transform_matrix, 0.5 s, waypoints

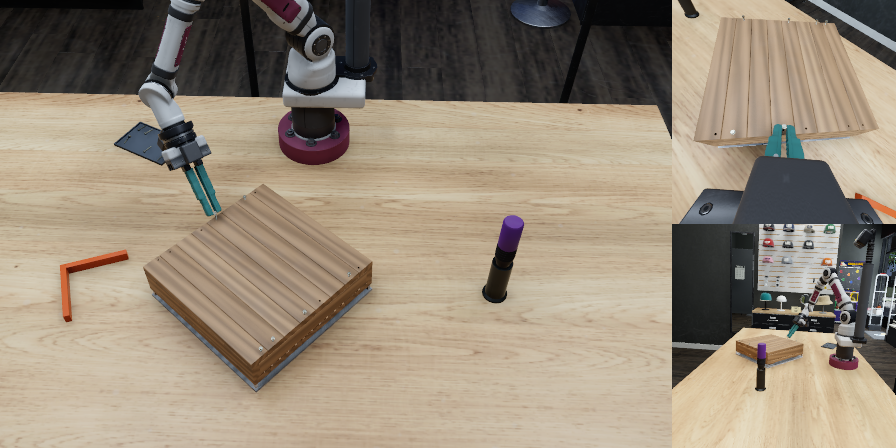R 338 -175 115, 51 40 -76, 64 -76 3, 6. Camera 1241 123 1080, -67 -4 -74, -5 100 -1
matrix: 0.569 0.644 0.511 0.338 0.508 -0.764 0.397 -0.175 0.647 0.033 -0.762 0.115; gripper: 0.006

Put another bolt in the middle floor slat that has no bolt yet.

matrix: 0.569 0.644 0.511 0.338 0.508 -0.764 0.397 -0.175 0.646 0.033 -0.762 0.108; gripper: 0.000
